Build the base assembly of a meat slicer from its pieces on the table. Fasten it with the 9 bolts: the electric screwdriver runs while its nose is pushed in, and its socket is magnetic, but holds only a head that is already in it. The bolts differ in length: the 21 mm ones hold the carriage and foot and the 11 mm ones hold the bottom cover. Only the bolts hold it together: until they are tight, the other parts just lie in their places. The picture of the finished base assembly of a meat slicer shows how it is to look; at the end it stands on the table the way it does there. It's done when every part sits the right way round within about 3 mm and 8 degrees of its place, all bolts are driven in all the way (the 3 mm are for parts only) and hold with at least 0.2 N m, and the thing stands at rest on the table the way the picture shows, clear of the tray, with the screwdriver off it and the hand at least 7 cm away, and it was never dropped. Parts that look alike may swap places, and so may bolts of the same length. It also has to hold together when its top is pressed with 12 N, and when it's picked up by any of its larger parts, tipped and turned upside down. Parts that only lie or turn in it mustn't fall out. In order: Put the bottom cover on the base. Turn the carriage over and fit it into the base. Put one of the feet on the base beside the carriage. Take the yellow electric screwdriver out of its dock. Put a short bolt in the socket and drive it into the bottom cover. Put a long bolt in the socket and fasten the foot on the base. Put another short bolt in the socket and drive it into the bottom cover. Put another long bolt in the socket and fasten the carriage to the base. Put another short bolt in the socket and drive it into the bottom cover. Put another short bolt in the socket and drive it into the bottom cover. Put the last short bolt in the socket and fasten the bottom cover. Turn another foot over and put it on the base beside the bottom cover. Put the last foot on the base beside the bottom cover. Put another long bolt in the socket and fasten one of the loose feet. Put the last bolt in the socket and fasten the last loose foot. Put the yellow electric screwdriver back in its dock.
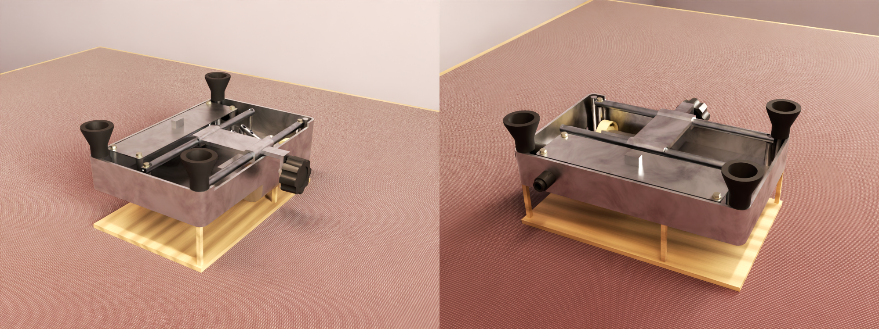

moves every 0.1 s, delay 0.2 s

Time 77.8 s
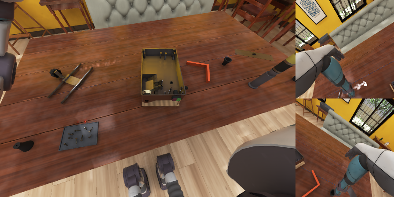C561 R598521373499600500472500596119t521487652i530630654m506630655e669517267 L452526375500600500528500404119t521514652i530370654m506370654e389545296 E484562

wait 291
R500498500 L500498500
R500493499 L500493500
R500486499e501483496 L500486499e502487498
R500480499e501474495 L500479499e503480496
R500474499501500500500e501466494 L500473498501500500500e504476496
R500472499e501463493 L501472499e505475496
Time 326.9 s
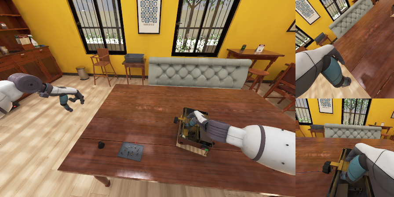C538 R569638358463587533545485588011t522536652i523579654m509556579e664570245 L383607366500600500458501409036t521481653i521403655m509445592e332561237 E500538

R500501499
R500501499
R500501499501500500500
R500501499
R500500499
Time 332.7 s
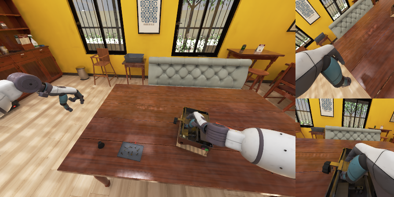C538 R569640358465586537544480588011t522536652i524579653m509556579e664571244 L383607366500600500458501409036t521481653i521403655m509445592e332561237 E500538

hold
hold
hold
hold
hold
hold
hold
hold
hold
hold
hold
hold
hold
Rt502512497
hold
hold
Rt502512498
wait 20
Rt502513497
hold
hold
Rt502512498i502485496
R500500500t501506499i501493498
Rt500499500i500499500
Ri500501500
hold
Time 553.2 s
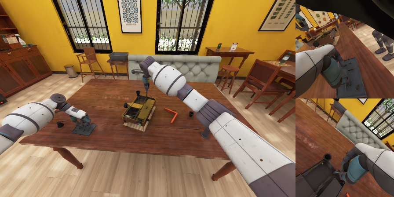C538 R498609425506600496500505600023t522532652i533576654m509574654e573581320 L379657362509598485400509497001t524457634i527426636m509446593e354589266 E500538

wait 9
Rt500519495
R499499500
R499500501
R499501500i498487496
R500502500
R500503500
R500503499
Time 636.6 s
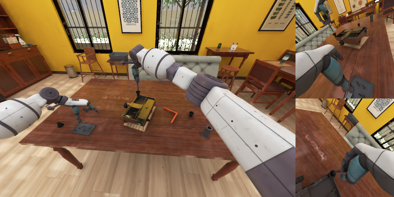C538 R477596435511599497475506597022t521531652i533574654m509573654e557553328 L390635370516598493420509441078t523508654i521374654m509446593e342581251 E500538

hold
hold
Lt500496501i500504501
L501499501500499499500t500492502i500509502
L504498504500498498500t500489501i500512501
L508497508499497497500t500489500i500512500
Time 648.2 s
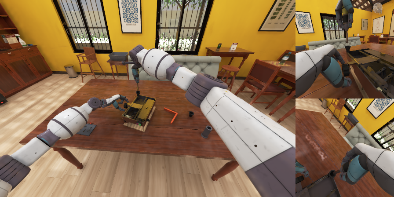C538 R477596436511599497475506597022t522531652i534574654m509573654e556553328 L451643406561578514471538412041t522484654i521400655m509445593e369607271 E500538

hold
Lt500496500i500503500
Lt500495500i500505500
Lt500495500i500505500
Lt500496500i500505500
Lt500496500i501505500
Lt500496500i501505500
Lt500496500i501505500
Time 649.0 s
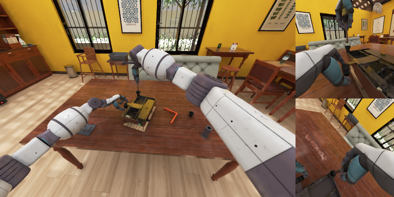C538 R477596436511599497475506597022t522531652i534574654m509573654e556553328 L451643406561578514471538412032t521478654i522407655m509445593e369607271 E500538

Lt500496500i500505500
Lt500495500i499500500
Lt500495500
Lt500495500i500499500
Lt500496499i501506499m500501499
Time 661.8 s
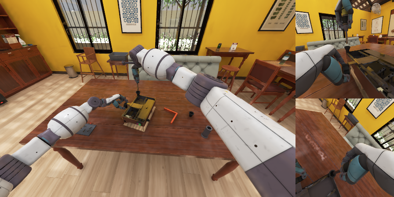C538 R477596436511599497475506597022t522531652i534574654m509573654e556553328 L451642406561578513469538413021t522470653i522413654m509444579e369607271 E500538

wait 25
Rm499495498
hold
Lt502473493
hold
hold
hold
hold
hold
hold
hold
hold
hold
hold
hold
Rt503521494
hold
hold
hold
hold
hold
hold
hold
hold
hold
L500499499
hold
hold
L500499499
Lt503474493
hold
Lt503473492
hold
L500499499
hold
hold
Lt502474493
hold
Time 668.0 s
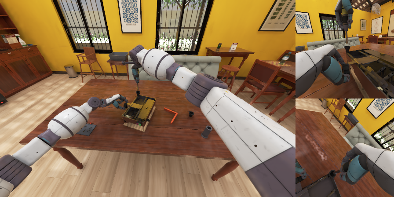C538 R477596436511599497475506597022t521531652i534574654m508574654e557553328 L451642406561578513469539413021t522470653i522413654m509444579e370608271 E500538

L500499499500501500500
hold
L500499500500502500500
L500499500500503500500
L500499500500503500500
L500498499500503501500
L500499499
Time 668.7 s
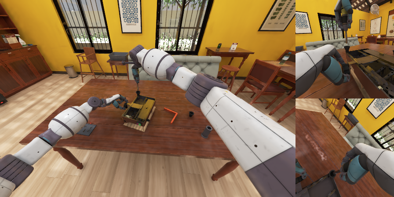C538 R477596436511599497475506597022t521531652i534574654m508574654e557553328 L451642406562578512467539414021t522470653i522413654m509444579e371608272 E500538

L500499499500502500500
L501499499500502500500t501473492
hold
hold
hold
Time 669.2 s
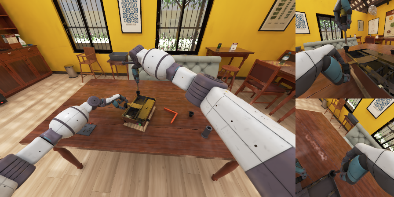C538 R477596436511599497475506597022t521531652i534574654m508574654e557553328 L451642406562578511465539415021t523470653i522413654m509444579e372609272 E500538

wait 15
Lt500474493
hold
Lt500474492
hold
hold
hold
hold
hold
hold
hold
hold
hold
hold
hold
Lt499474493
hold
hold
hold
L501499500500502501500
hold
hold
L500498499
Lt500474492
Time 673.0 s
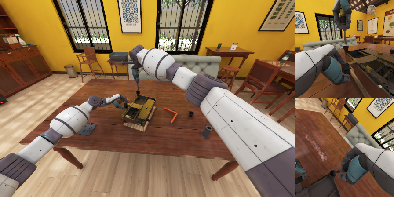C538 R477596436511599497475506597022t521531652i534574654m508574654e556553328 L451642406561578510464539415021t522470653i522413654m509444579e372609273 E500538

hold
hold
Rt502520495
Ri497486495
hold
Rt503521494
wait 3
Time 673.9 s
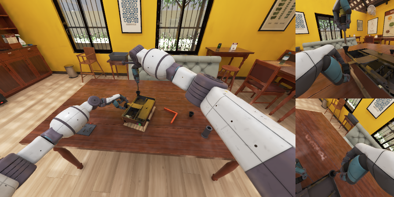C538 R477596436511599497475506597022t521531652i533575654m508574654e556553328 L451642406561578510464539415021t522470653i522413654m509444579e372609273 E500538

hold
Li504526493
L500499499500502500500
L500498499500503500500
L500498499499503500500
L500498499499503501500
hold
L501499499500502501500
L501499499
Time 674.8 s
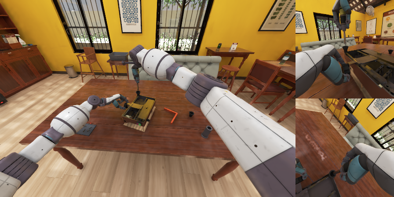C538 R478596436511599497475506597022t521531652i533575654m508574654e557553328 L451642406562578508462539416021t522469653i522413654m509444579e373609274 E500538

L501499499500502500500t499474493
hold
hold
L500498499
hold
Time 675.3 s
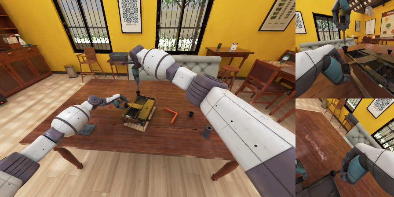C538 R477596436511599497475506597022t521531652i533575654m508574654e557553328 L451642407562578507461539417020t522469653i522413654m509444579e374609274 E500538

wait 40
Lt500474492
hold
hold
hold
hold
hold
L500498498500500501500
L500498498500499501500
L500498498500498501500
L499499498500497500500
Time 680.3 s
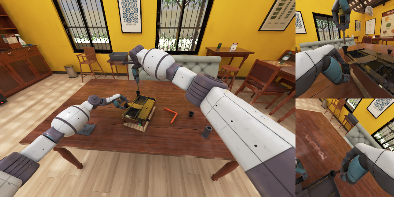C538 R477596436511599497475506597022t521531652i533575654m508574654e557553328 L452642406562578508461539416020t522469653i522413655m509444579e373609274 E500538

L499499498500497500500
L499498498500497500500t501475493
L500498499500498500500
L500499499500498500500
Lt503475493
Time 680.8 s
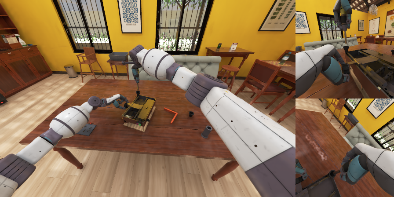C538 R477596436511599497475506597022t521531652i533575654m508574654e557553328 L451642406562578511467539414020t520469653i522413655m509444579e371609272 E500538

hold
hold
hold
hold
hold
hold
Lt504475493
hold
hold
hold
hold
hold
hold
Lt504475493
hold
hold
Lt505475493
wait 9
Lt505475493
hold
hold
hold
hold
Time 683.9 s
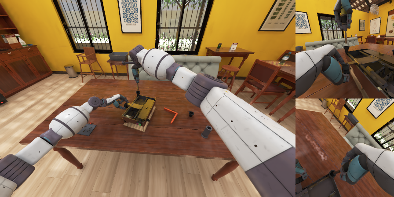C538 R477596436511599497475506597022t521531652i533575654m508574654e557553328 L451642406561578512467539414020t521469653i522413655m509444579e371609272 E500538

hold
hold
Lt506475493
hold
hold
hold
hold
hold
Li504525493
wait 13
L500498499500499501500
hold
L500499500500499500500
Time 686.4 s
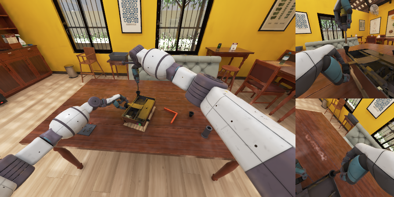C538 R477596436511599497475506597022t521531652i533575654m508574654e557553328 L451642406561578512467539414020t522469653i523413655m509444579e371609272 E500538

hold
hold
L500498499
hold
L500498499500499500500t506475493
hold
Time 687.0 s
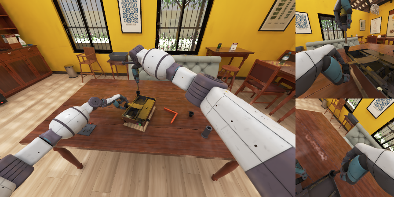C538 R477596436511599497475506597022t521531652i533575654m508574654e557553328 L452642406561578513468539414020t522469653i523413655m509444579e371608271 E500538

hold
L499498500499499500500
hold
hold
hold
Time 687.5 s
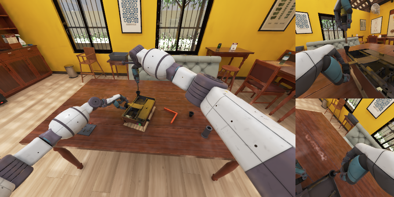C538 R477596436511599497475506597022t521531652i533575654m508574654e556553328 L452642406561578513469539413020t522469653i523413655m509444579e370608271 E500538

hold
hold
hold
hold
hold
hold
hold
hold
hold
hold
hold
hold
hold
hold
hold
hold
hold
hold
Lt506475493
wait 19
Lt507475493
hold
hold
hold
L500499500t506475493
hold
hold
L499499500
L499499500500500500500
hold
hold
hold
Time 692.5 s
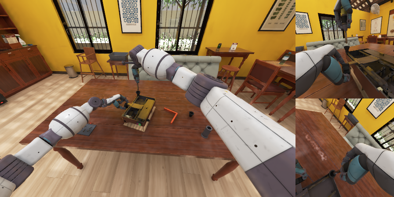C538 R477596436511599497475506597022t521531652i533575654m508574654e557553328 L451642406561578513468539414020t523469653i523413655m509444579e371608271 E500538

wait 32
Lt507475493
hold
hold
hold
Lt506475493
hold
hold
hold
hold
Li503525492
hold
hold
Li503524493
L499499499
hold
hold
hold
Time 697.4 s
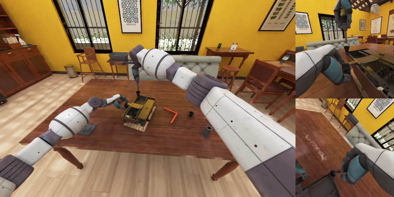C538 R477596436511599497475506597022t521531652i533575654m508574654e556553328 L451643406561578513468539414020t523470653i522414654m509444579e371608271 E500538

hold
hold
L499499500499500500500
Lt505474493
Rt504520495
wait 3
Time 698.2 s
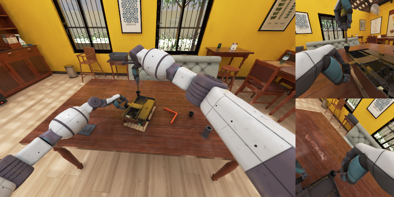C538 R477596436511599497475506597023t521531652i533575654m508573654e557553328 L451643406561578513468539414020t523470653i522414654m509444579e371609271 E500538

hold
hold
hold
hold
hold
hold
hold
hold
hold
hold
Lt504474493
hold
Rt503520495
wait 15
Lt504474493
hold
hold
hold
hold
hold
hold
hold
hold
hold
hold
hold
hold
Lt503474493
hold
Li504524493
hold
hold
hold
hold
hold
hold
hold
hold
hold
hold
hold
hold
Rt502521495
hold
hold
hold
Rt503520494
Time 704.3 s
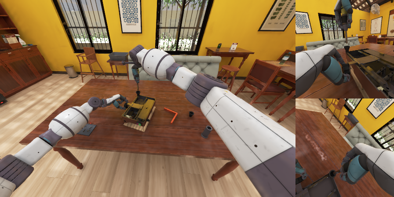C538 R477596436511599497475506597023t521531652i533575654m508574654e557553328 L451643406561578513468539413020t523470653i523414654m509444579e371608271 E500538

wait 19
L500498500500501500500
hold
hold
hold
L500499500499501500500
hold
L500499500500501501500
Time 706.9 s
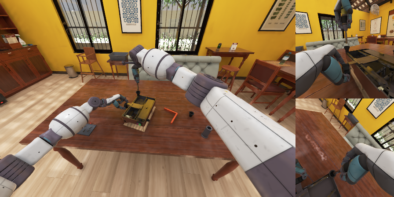C538 R477596436511599497475506597023t521531652i533575654m508574654e557553328 L451642406561578512468539414020t523470653i523414654m509444579e371609271 E500538

L500499499
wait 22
Lt502474493
hold
hold
hold
hold
hold
Rt504520495
hold
hold
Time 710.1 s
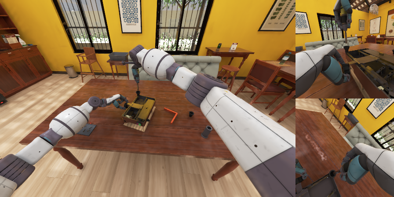C538 R477596436511599497475506597023t521531652i533575654m508574654e556553328 L451643406561578512467539414020t523470653i523414654m509444579e371609272 E500538

hold
hold
hold
hold
hold
hold
hold
hold
Rt503520495
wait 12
L500499500499501500500
hold
hold
hold
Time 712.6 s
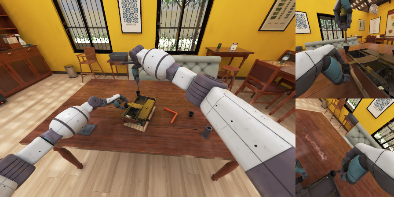C538 R477596436511599497475506597023t521531652i533575654m508573654e557553328 L451643407561578511466539414020t522470653i523414654m509444579e372609272 E500538

L501499499500501500500
hold
hold
hold
hold
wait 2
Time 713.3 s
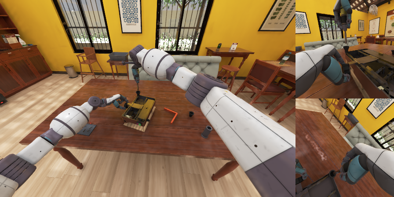C538 R477596436511599497475506597023t521531652i533575654m508573654e557553328 L451643406562578511466539414020t522470653i523414654m509444579e372609272 E500538

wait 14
Rt502520495
hold
hold
hold
hold
hold
hold
hold
hold
hold
hold
hold
hold
hold
Rt503521495
hold
hold
Rm501494497
hold
hold
hold
Lt502474492
hold
hold
hold
hold
hold
hold
hold
hold
Rt503521494
hold
hold
L500499500
L500499500500501501500
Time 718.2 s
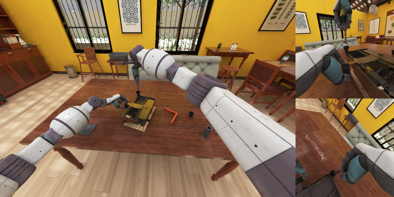C538 R477596436511599497475506597023t521531652i533575654m509574654e557553328 L451643406562578511466539414020t522470653i523414654m509444579e372609272 E500538

hold
L500499500499502500500
hold
hold
Rt504520495 L500499499500501501500
hold
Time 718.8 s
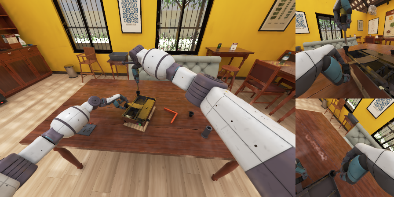C538 R477596436511599497475506597023t521531652i533575654m509574654e557553328 L451643407562578510465539415020t522470653i523414654m509444579e373609273 E500538

L500498500
L500498500499501500500
Rt503521494
hold
hold
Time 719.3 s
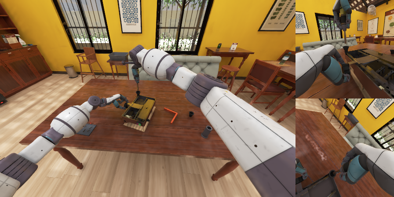C538 R477596436511599497475506597023t521531653i533575654m509574654e557553328 L451642407562578510464539415020t522470653i523414654m509444579e373609273 E500538

hold
hold
hold
hold
hold
Rm499494497
hold
Ri498487495
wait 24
Lt501474492
Rm500494498
hold
Lt502474493
L500499499
hold
hold
hold
hold
Lt502473492
hold
hold
Lt502475493i504522494
L501500500500501501500t501488498i502511498
Lt500501500i499500500
Li499500500
Li500499500
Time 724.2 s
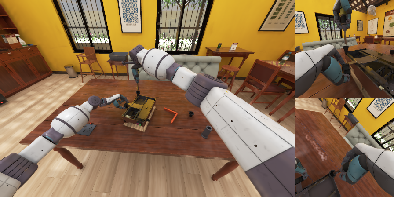C538 R477596436511599497475506597023t521531652i533575654m509574654e557553328 L452643407562578509464539415021t522470653i523414654m509444579e373609274 E500538

L499500499t500500499
Lt500501500i500499500
Lt500505500i499495500m500500501
Lt500510500i499490500m500501506
Li499489500m500500507
Lt500505500i500495500m500500507
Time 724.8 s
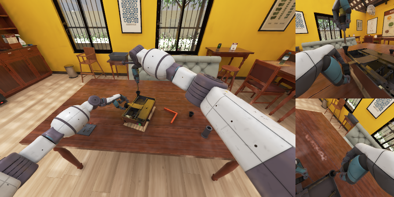C538 R477596436511599497475506597023t521531652i533575654m509574654e556553328 L451643407561578509463539415028t522475653i522409655m509444580e373609274 E500538

Li500501500m500500507
Li500502500m500501506
Lm500501505
hold
hold
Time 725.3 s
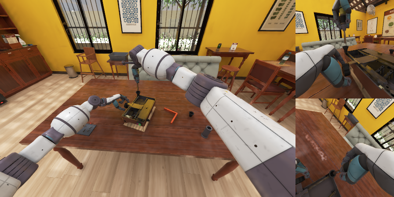C538 R477596436511599497475506597023t521531652i533575654m509574654e556553328 L451643407561578509463538415037t522482653i521403655m509446593e373609274 E500538

Rm499494497
hold
hold
hold
hold
hold
hold
hold
Rt502520494
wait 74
Rt503520495
hold
hold
hold
hold
hold
hold
hold
hold
hold
hold
hold
hold
hold
hold
hold
hold
hold
hold
hold
hold
hold
hold
hold
hold
hold
hold
hold
hold
hold
hold
hold
L500498499
L498497499
L496493499
